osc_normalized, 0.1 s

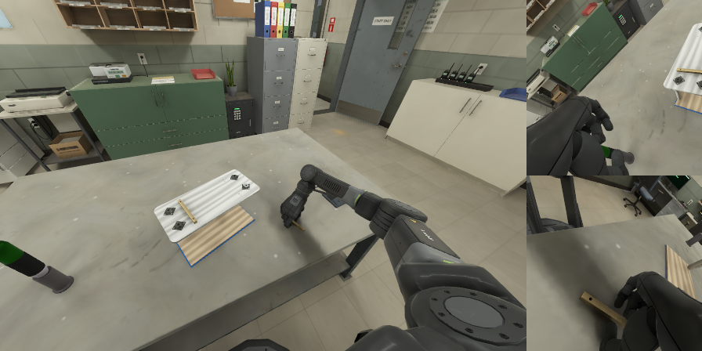R 447 -342 756, 0 0 -100, -36 93 0, 12, tips 18 28 107, 18 66 108, 6 44 74, -10 40 66, -21 39 59. L 406 289 1152, 0 0 -100, -98 21 0, 17, tips 17 -25 107, 17 -69 108, 6 -43 74, -10 -41 66, -21 -39 59. Base. Head -24 36. Camera 98 -36 1377, 70 -33 -63, -41 -91 2

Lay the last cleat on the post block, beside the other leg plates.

[0.001, -0.005, -0.012, 0.000, 0.000, 0.000, 0.75, 0.000, 0.000, 0.000, 0.000, 0.000, 0.000, 0.000, 0.000, 0.000, 0.000, 0.000, 0.000, 0.000, 0.000, 0.000, 0.000, 0.000, 0.000, 0.000, 0.000, 0.000, 0.66, 0.000, 0.000, 0.000, 0.000, 0.000, 0.000, 0.000, 0.000, 0.000, 0.000, 0.000, 0.000, 0.000, 0.000, 0.000, 0.000, 0.000, 0.000, 0.000, 0.000]
